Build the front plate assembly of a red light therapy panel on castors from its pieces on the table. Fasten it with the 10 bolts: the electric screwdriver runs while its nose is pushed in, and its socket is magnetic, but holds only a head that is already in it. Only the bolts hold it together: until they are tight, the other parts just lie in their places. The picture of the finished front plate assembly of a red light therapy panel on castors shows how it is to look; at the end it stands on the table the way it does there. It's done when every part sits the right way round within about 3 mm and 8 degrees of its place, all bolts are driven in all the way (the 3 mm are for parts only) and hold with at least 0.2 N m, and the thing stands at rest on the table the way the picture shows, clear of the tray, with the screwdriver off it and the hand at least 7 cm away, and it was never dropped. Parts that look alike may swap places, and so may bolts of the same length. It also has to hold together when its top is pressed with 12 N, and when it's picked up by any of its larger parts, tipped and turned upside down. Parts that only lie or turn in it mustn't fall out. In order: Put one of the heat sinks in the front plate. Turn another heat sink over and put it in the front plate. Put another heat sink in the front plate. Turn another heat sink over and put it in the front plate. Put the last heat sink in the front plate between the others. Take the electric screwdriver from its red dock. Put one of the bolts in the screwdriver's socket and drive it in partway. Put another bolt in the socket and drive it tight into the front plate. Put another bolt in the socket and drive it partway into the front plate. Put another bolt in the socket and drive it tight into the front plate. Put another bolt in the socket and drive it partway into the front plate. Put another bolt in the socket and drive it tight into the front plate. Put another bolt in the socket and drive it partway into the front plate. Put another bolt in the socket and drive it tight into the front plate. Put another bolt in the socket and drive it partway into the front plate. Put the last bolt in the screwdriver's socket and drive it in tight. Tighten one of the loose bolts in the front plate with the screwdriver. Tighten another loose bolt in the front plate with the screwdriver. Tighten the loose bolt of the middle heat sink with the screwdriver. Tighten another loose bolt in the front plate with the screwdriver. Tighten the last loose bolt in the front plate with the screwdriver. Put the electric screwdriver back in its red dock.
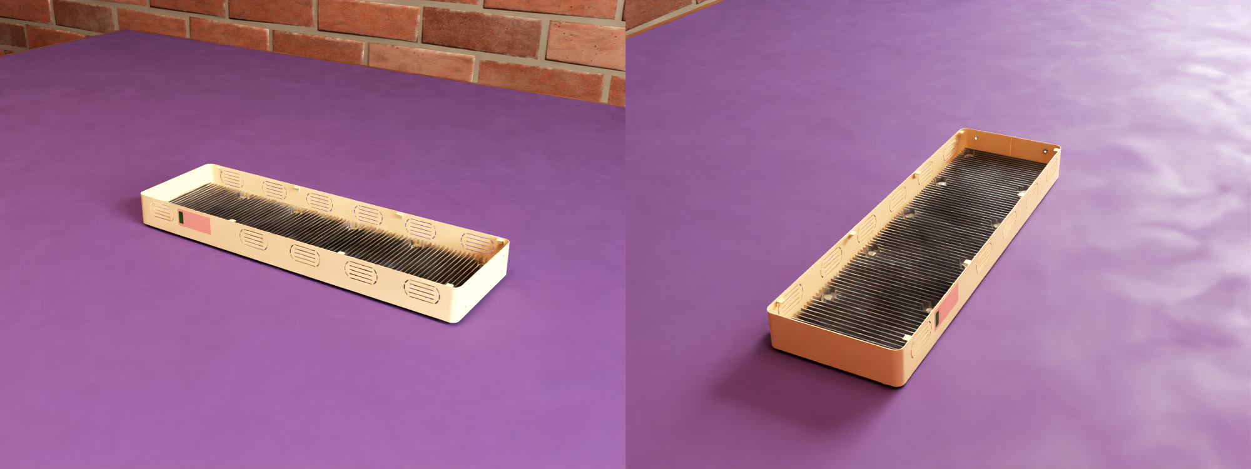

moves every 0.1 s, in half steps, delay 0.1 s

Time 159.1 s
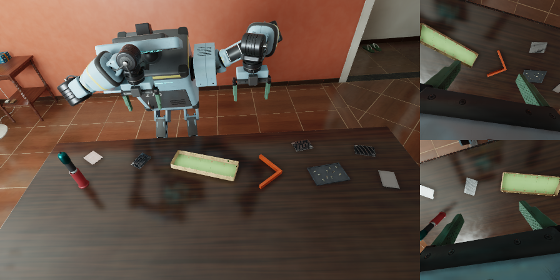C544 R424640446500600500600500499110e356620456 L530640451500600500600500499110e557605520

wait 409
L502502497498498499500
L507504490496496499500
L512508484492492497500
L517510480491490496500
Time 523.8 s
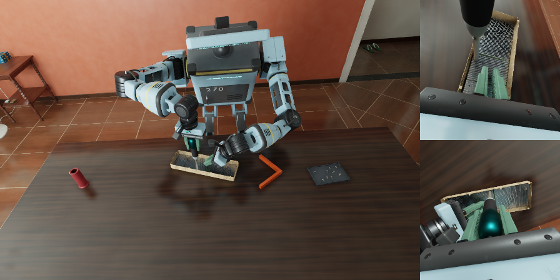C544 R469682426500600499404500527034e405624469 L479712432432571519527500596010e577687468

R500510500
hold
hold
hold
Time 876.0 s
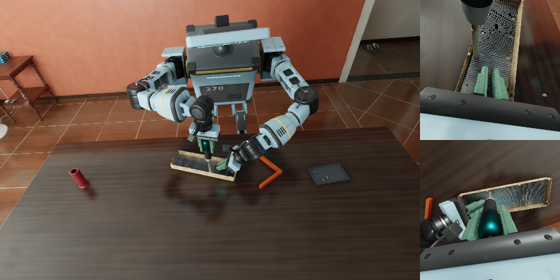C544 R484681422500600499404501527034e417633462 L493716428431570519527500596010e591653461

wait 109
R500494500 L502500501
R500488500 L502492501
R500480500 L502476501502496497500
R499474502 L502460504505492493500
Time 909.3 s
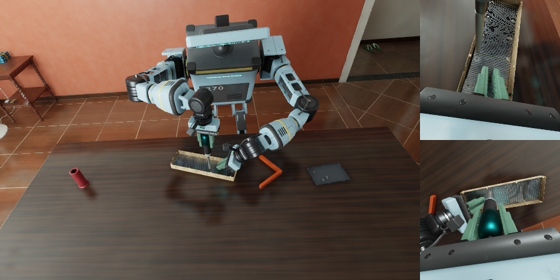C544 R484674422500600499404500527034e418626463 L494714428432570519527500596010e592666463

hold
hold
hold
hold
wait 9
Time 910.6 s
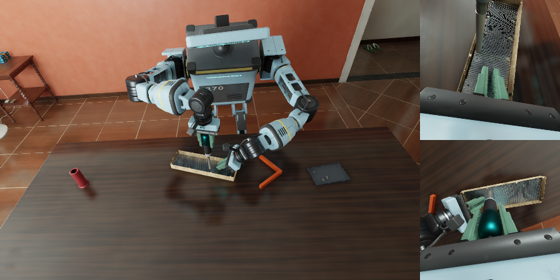C544 R484674423500600499404500526034e418626463 L494714428431570519527500596010e592666463

hold
hold
hold
hold
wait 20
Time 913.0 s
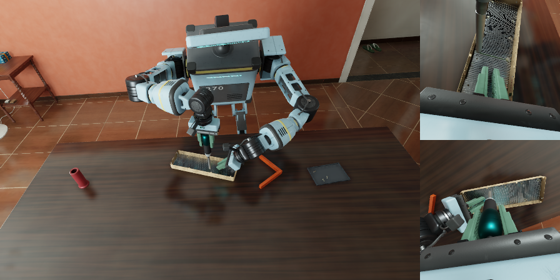C544 R484674423500600499404500526034e418626463 L494714428431570519527500596010e592666463

hold
hold
hold
hold
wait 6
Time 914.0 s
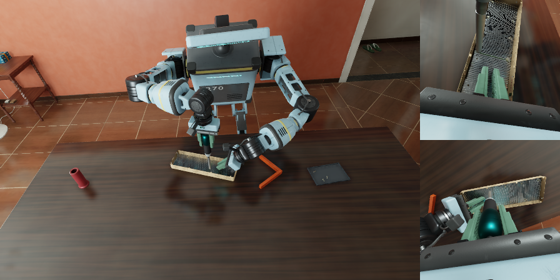C544 R484674423500600499404500526034e418626463 L494714428431570519527500596010e592666463

hold
hold
hold
hold
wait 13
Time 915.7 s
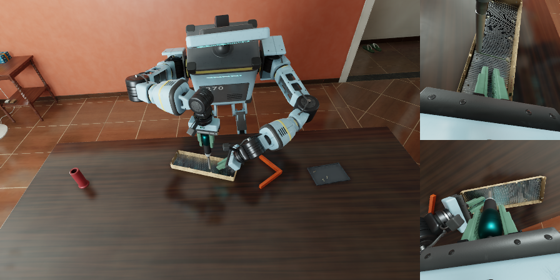C544 R484674423500600499404500526034e418626463 L494714428431570519527500596010e592666463

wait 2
R501502498
R502508494
R501510496
R501508498
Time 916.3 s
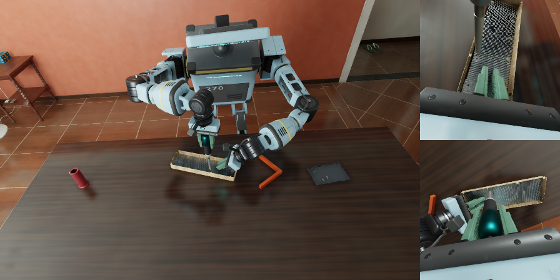C544 R484675422500600499404500526034e418626463 L494714428431570519527500596010e592666463

R500508500
R500508500
R500508500
R500508500
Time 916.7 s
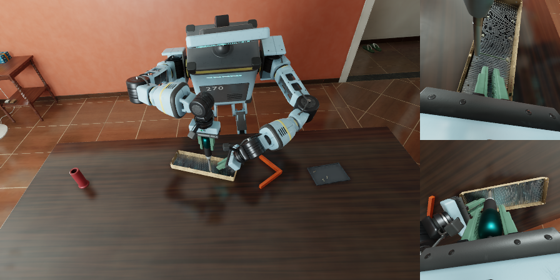C544 R484677422500600499404500526034e418627463 L494714428431570519527500596010e592666463

R498508499
R498506499
R500504500
R502504501
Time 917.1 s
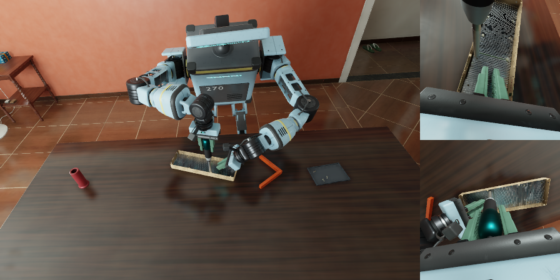C544 R484679421500600499404500526034e418628462 L494714428431570519527500596010e592666463

hold
R500502500
hold
R499500502
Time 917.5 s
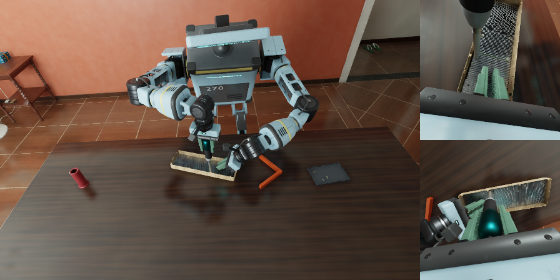C544 R484680421500600499404500526034e418629462 L494714428431570519527500596010e592666463

R499500502
R497500500
R498500499
R498500499
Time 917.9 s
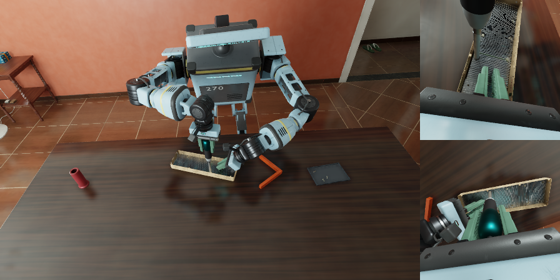C544 R484680422500600499404500526034e418629462 L494714428431570519527500596010e592666463

R500500500
R500500500
R502500501
R502500501
